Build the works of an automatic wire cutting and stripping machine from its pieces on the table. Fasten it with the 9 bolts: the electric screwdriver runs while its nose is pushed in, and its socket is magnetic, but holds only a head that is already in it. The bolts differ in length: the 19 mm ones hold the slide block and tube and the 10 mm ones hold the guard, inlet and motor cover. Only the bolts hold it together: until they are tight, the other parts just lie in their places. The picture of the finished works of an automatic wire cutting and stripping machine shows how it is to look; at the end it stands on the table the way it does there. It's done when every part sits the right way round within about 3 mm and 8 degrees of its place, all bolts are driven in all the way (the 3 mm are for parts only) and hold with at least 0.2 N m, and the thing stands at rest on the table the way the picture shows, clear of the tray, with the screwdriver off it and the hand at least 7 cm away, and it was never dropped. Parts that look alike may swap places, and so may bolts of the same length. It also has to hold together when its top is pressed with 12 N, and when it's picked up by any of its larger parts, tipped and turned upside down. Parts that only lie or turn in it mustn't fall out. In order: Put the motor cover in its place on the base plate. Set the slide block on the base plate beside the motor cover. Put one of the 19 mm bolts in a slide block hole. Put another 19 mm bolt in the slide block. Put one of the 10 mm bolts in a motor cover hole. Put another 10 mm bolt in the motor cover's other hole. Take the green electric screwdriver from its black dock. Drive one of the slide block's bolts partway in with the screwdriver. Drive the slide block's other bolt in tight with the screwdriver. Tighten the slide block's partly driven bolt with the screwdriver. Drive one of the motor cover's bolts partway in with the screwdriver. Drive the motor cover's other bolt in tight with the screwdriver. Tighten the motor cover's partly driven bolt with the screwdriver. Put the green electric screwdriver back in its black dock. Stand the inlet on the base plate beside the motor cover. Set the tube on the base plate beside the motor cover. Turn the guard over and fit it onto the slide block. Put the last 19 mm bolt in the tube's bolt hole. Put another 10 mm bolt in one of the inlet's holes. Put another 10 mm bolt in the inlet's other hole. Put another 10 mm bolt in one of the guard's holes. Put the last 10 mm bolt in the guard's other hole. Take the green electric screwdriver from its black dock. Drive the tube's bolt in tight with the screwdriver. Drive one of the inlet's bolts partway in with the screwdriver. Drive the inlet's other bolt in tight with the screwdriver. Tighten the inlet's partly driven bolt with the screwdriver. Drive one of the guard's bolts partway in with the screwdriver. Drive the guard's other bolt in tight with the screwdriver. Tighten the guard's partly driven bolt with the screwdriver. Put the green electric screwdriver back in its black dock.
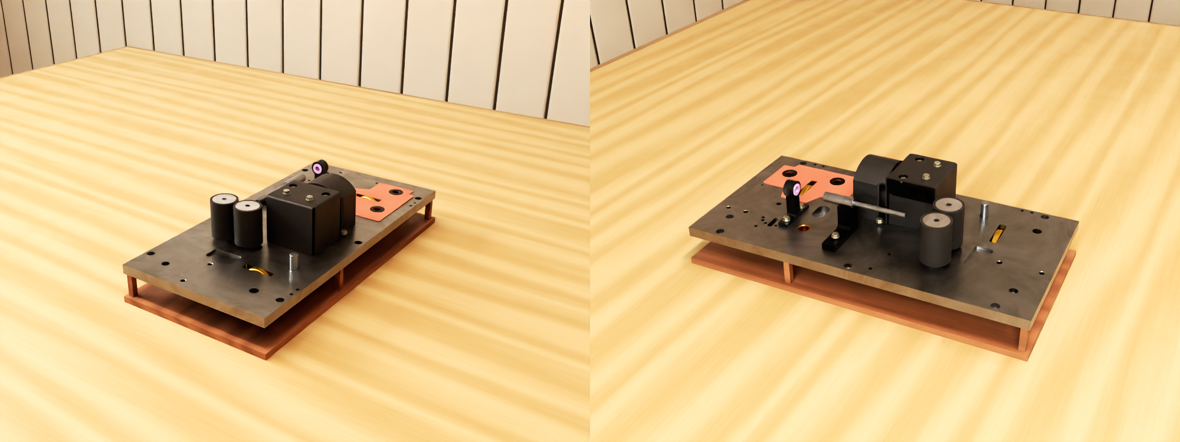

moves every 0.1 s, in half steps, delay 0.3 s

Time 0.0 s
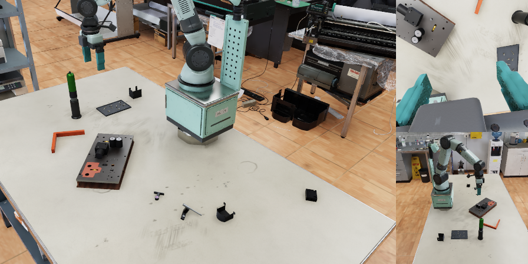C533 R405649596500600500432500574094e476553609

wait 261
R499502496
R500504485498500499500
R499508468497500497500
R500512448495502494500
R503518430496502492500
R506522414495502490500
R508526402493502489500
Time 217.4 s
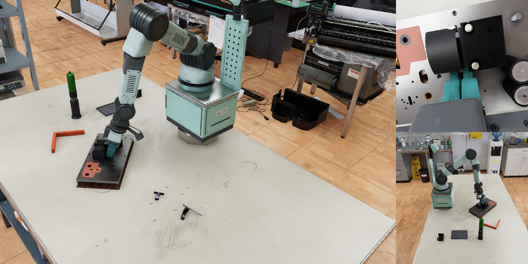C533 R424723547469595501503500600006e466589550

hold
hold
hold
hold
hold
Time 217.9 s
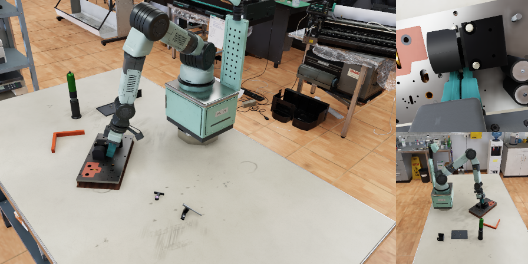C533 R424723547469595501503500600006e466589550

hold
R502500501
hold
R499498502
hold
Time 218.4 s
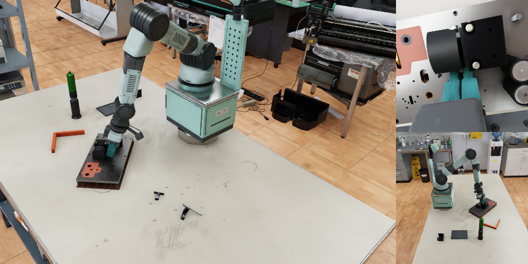C533 R424723547469595501503500600006e466589550

R500500500
hold
hold
hold
R500502500
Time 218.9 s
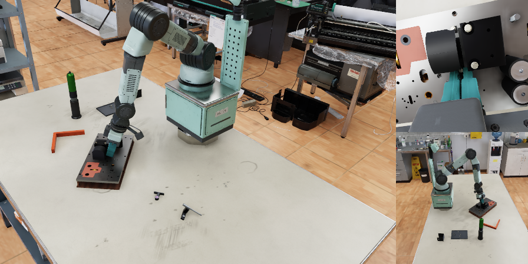C533 R424723547469595501503500600006e466589550

hold
hold
hold
hold
hold
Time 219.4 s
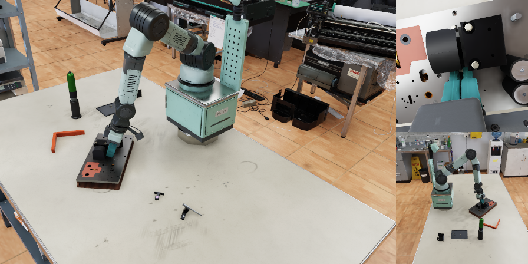C533 R424723547469595501503500600006e466589550

hold
R500502500
hold
R499502502
R499502502
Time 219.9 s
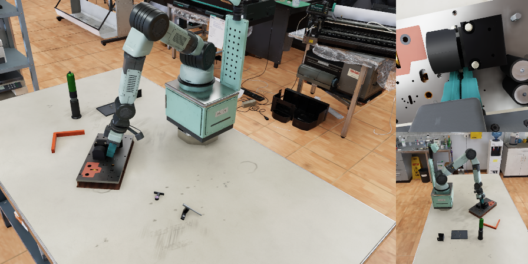C533 R424723547469595501503500600006e466589550

R500502500
hold
hold
hold
hold
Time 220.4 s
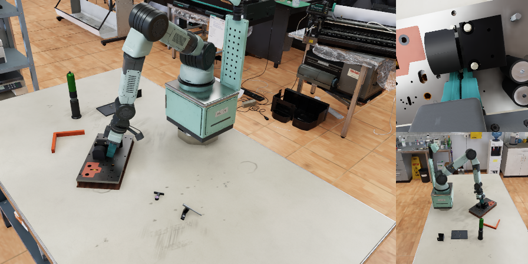C533 R424723547469595501503500600006e466589550

hold
hold
hold
R500500500499500502514
R500500500499500502506
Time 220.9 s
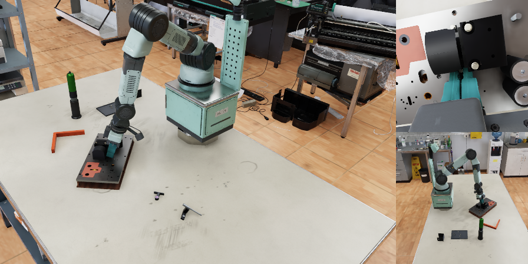C533 R424723547469595501503500600006e466589550

hold
hold
hold
hold
hold
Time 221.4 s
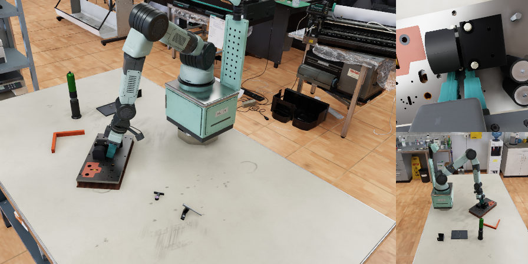C533 R424723547469595501503500600012e466589550

hold
hold
hold
hold
hold
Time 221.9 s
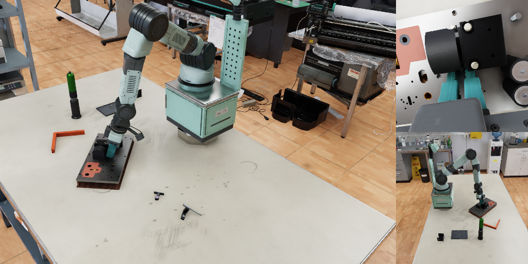C533 R424723547469595501503500600012e466589550

hold
hold
hold
hold
hold
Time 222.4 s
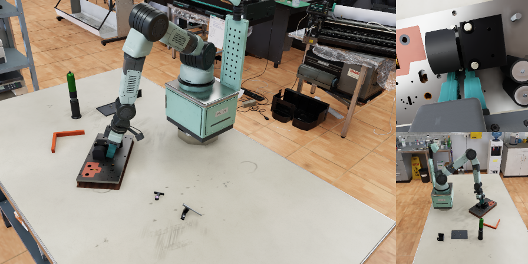C533 R424723547469595501503500600012e466589550

hold
hold
hold
hold
hold
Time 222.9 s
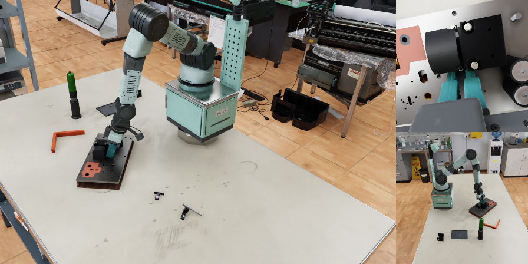C533 R424723547469595501503500600012e466589550

hold
hold
hold
hold
hold
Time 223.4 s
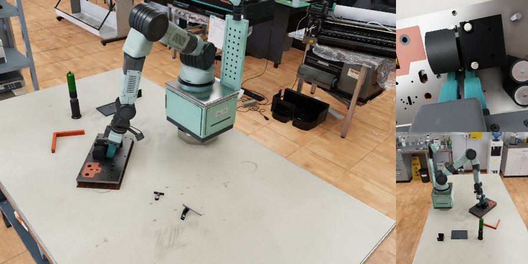C533 R424723547469595501503500600012e466589550

hold
hold
hold
hold
hold
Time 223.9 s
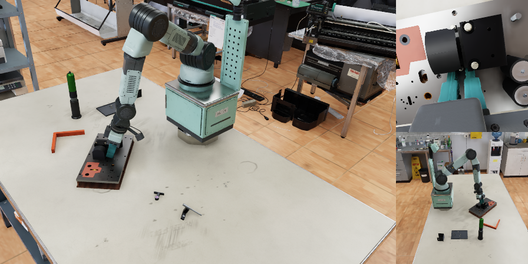C533 R424723547469595501503500600012e466589550

hold
hold
hold
hold
hold
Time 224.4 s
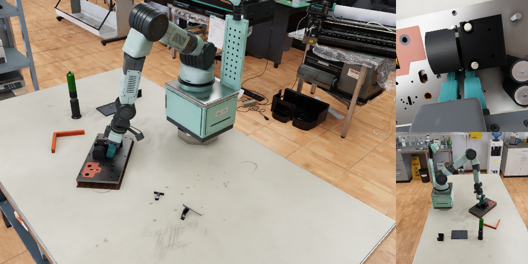C533 R424723547469595501503500600012e466589550

hold
hold
hold
R500498500
R502494501500500500504
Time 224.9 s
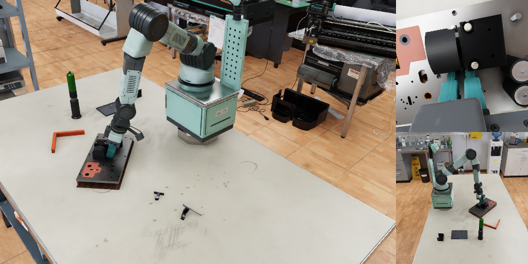C533 R424723547469595501503500600012e466589550

R504484499
R506472500
R503458503501498498500
R500446506503494497507
R487440515507486498500
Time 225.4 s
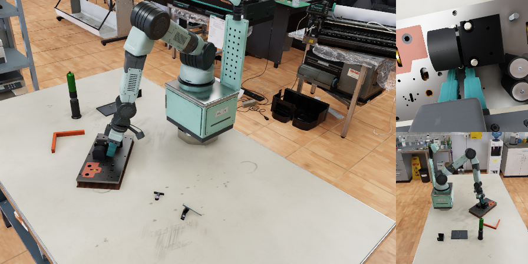C533 R425721547469595501503500600012e467588550

R471436520509478497505
R453440529513472493500
R440442538515466492504
R433442546516462490500
R432444550514460490504
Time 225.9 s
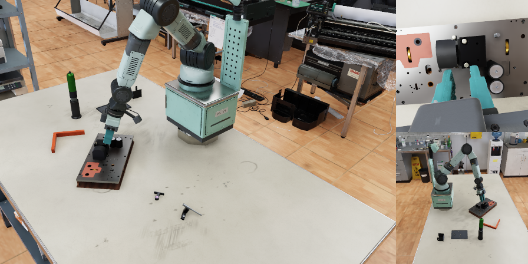C533 R421706550471596502491495599024e474578555

R433448552514458490500
R436450557514458490505
R437452562512460489500
R438454562509460490504
R442456566507460490500
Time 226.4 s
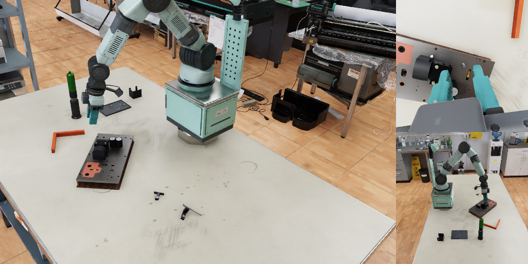C533 R404691563478597506454485588037e467571569

R442458570507458490505
R444462572506458489500
R444464579506458489504
R453468577503460490500
R453468582503458490504
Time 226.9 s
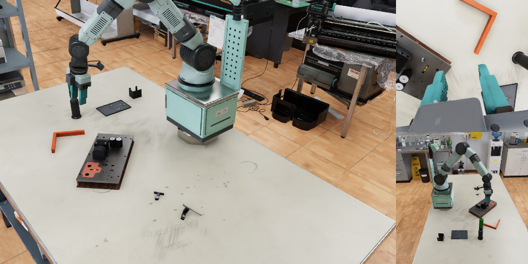C533 R388679581486599507424485563046e458567586

R457470583503458490500
R458474585500458492504e474512550
R462476587499460491500
R465478590499460491504
R471480592498460493500
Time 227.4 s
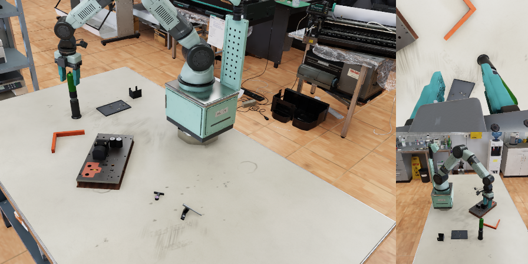C533 R375671603493600506405492529058e450569602

R475482593497460495503
R481492582497464495500
R485506567497472497500
R489520549499480497500
R494528532498486499500
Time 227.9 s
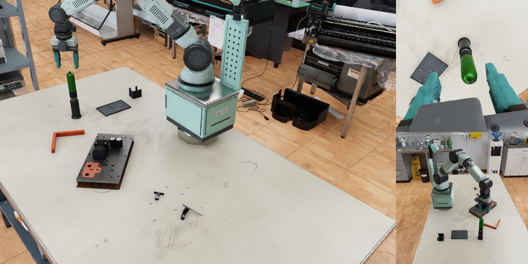C533 R367665627498600502400498492065e443573617

R498528514
R500522506500498500504
R498514499
hold
hold
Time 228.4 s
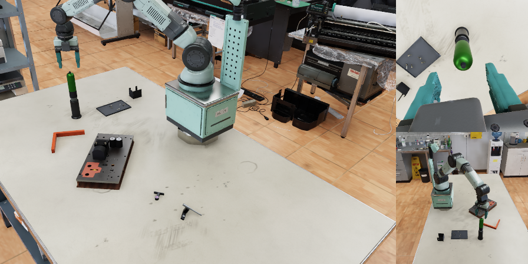C533 R365671637500600500402500478065e439578625

R500500500500500500497
hold
hold
hold
hold
hold
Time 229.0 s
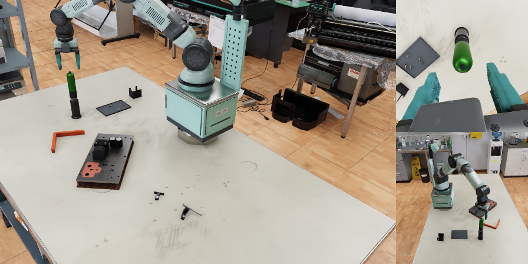C533 R365672637500600500402500478066e439579625

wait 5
R501502498500500500503
R501506498
R499516496500500500492
R500530494
R500540492502500501487
R500550494
R499554496500500500495
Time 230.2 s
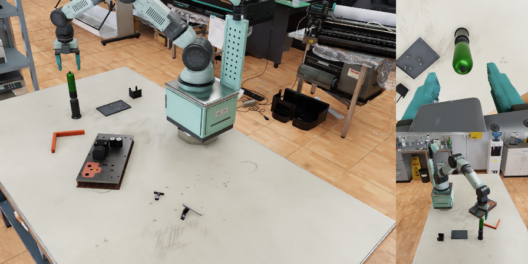C533 R365673637500600500402500478068e438580625

R501554498
R500552500
R500544500
R500532500
R500520500
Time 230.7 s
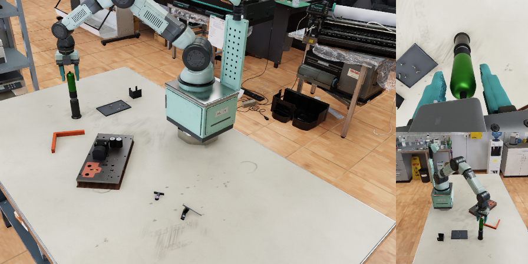C533 R365686635500600500402500478050e434585625

R497508501499500502503
hold
R500502500500500500500
R500500500500500500496
R500500500
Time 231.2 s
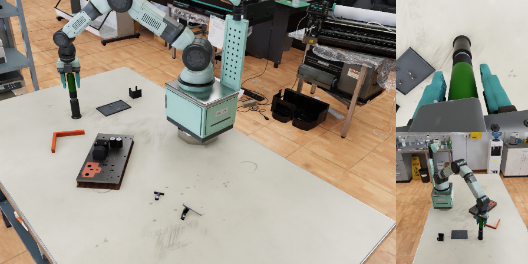C533 R365694635500600500402500478050e432588625

hold
R500500500500500500505
hold
hold
hold
hold
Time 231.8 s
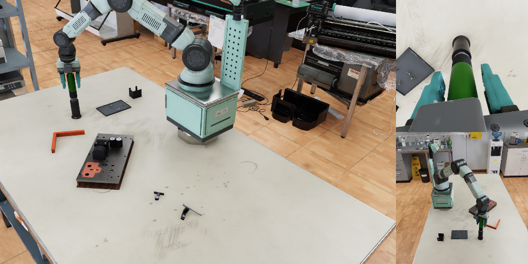C533 R365694635499600500402500478053e432588625

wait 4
R500500500500500500460
R500500500500500500460
R500500500500500500460
R500500500500500500460
R501500498500500500500
hold
hold
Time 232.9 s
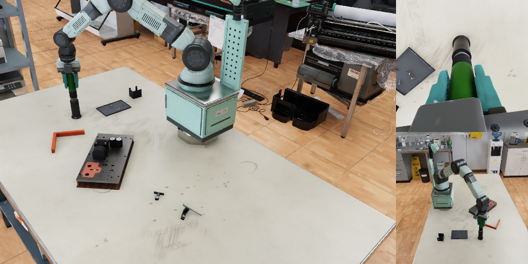C533 R365694635500600500402500478034e432588625

hold
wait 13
R500498500
R500492500
R501478498
R499464497
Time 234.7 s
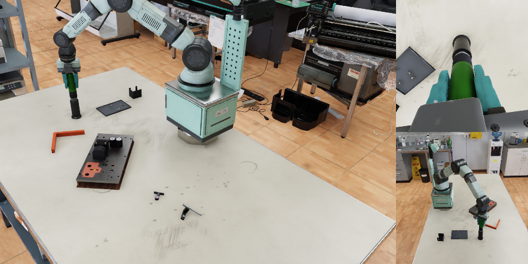C533 R365694635500600501402500478035e432588625

R497444501
R499432502
R499418502
R501416498
R503422484500502500500
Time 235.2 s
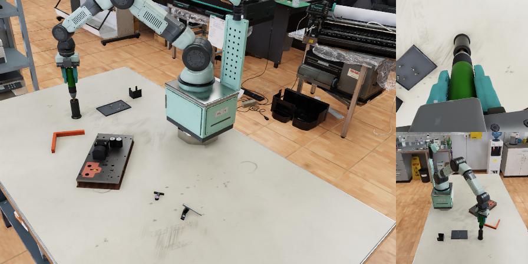C533 R365685635500600500402500478035e434585625

R504430468
R510446447500504500500
R516456430500506500500
R521466414500506500500
R522472409500506500500
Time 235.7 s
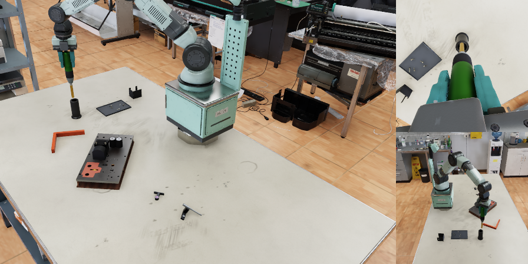C533 R366666630500600500402500479035e441577623

R528476404500506500500
R533478410500506500500
R536480411500508500500
R542482406500508500500e533480456
R542488413500506500500
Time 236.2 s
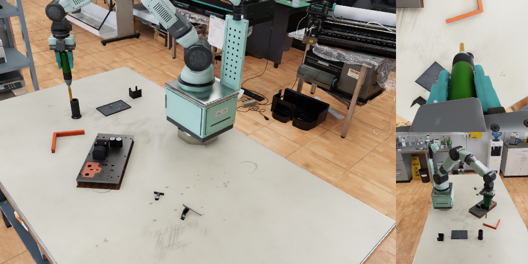C533 R372658607500600501401500485035e448570612

R544490413498506499500
R551494411498508499500
R556498415500508500500
R559502418501508498500
R563506421501508498500
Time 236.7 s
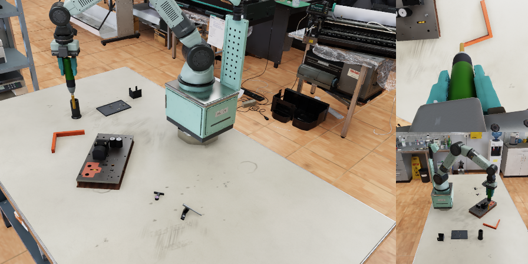C533 R384655583499600500400499492035e456564602

R565510426500508500500
R568514431500506500500
R560520441500506500500
R550524453500506500500
R536526465
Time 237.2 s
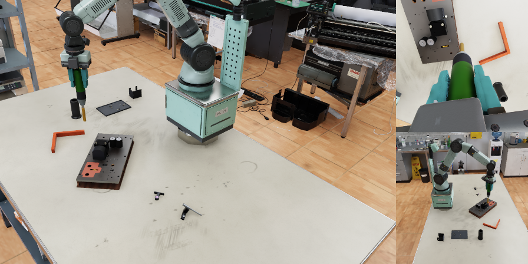C533 R400657561500600500400500499035e464561594

R521526481
R511520493
R503512499
R500506500
R500500500500502500500
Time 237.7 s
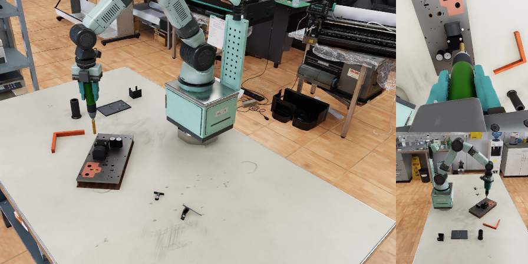C533 R410664552500600500400500502035e468560589

hold
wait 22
R500500500
R500504500
R501508498
R501508498
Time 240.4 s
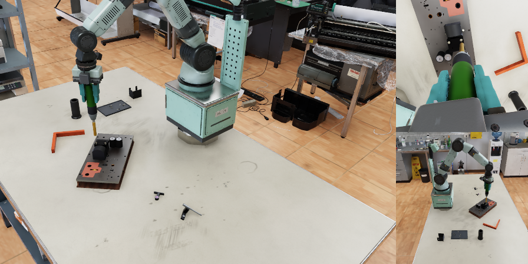C533 R410665552500600500400500503035e467561589

R501508498
R501508498
R501510498
R501510498
R501508498
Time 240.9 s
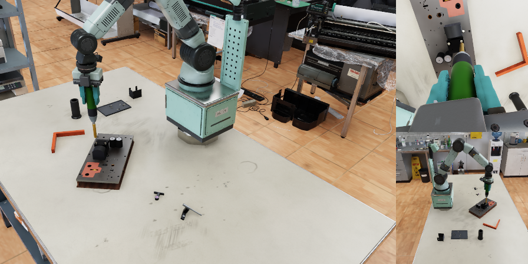C533 R410668552500600500400500503035e466562588

R501508498
R501510498
R501508498
R500506500
R500504500
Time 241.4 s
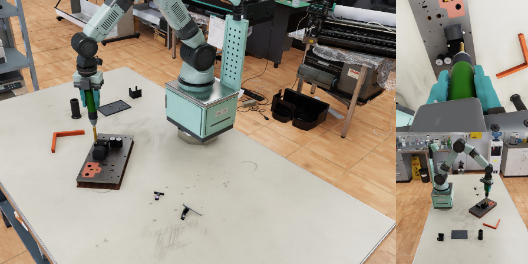C533 R411671551500600500400500503035e465563587

R500504500
R500502500
R499502502
R499504502
R497506501
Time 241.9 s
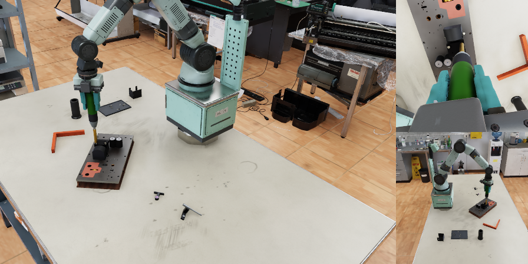C533 R411673551500600500400500503035e464563586

hold
R499506502
R500506500
R500506500
hold
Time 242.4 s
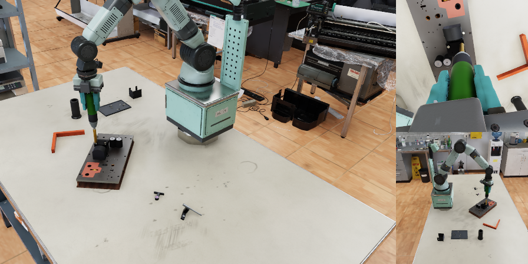C533 R410673551500600501400500503035e464564586

R502506501
hold
hold
hold
hold
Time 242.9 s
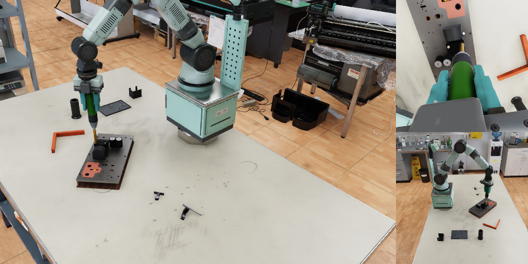C533 R410674551500600500400500503035e463564586

hold
R500506500
hold
hold
hold
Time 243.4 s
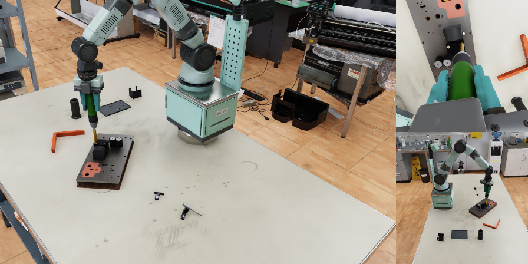C533 R410674551500600500400500503035e463564586

hold
R500506500
hold
hold
hold
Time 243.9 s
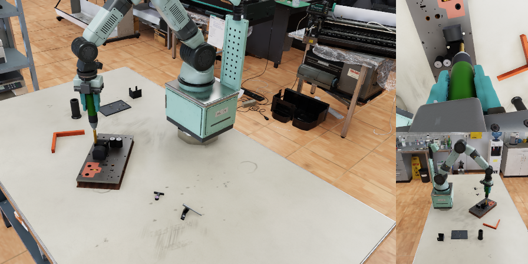C533 R410674551500600501400500503035e463564586

R500506500
hold
hold
R502506501
hold
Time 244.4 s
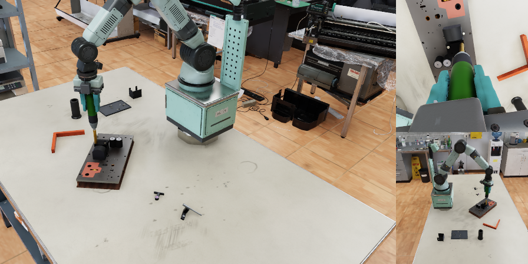C533 R410675551500600501400500503035e463564586

R500506500
hold
hold
hold
hold
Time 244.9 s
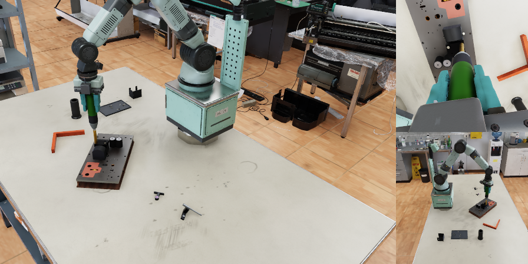C533 R410675551500600501400500503035e463564586

R500506500
hold
hold
hold
R500506500
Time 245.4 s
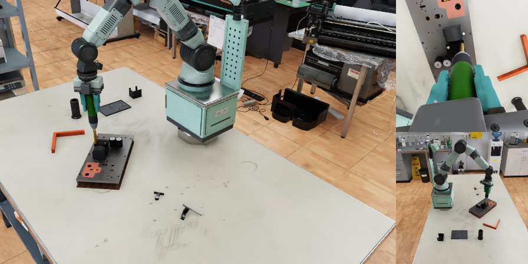C533 R410675551500600501400500503035e463564586

hold
hold
hold
hold
hold
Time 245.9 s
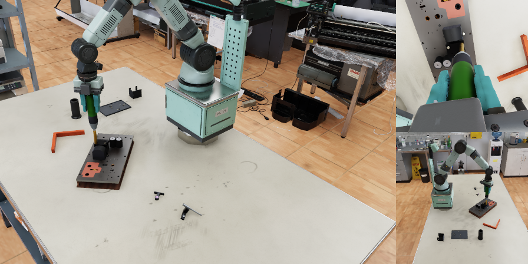C533 R410675551500600501400500503035e463564586

hold
hold
hold
hold
hold
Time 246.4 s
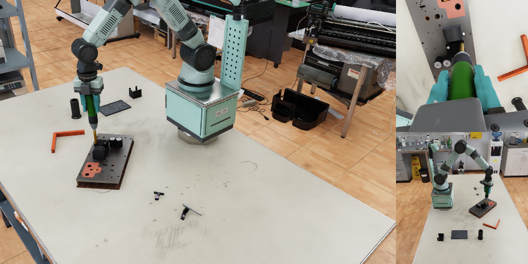C533 R410675551500600501400500503035e463564586

hold
hold
hold
hold
hold
